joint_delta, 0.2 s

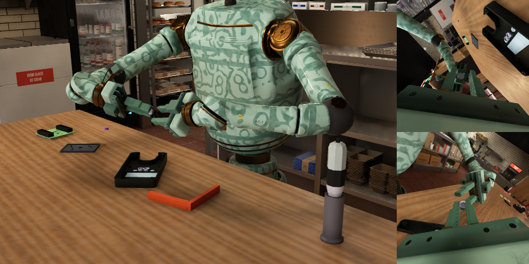R joints 74 17 -64 73 -74 89 -150, 483 61 948, -49 84 -25, 52 51 69, 15. L joints 46 54 -46 114 140 -48 -12, 464 92 936, 10 -98 -19, 70 21 -68, 30. Torso joints 239. Base. Camera 1209 1150 1266, -61 -74 -28, -76 64 -2

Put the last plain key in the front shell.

R522525483530470483555485 L457549530520536484470500 B500500500
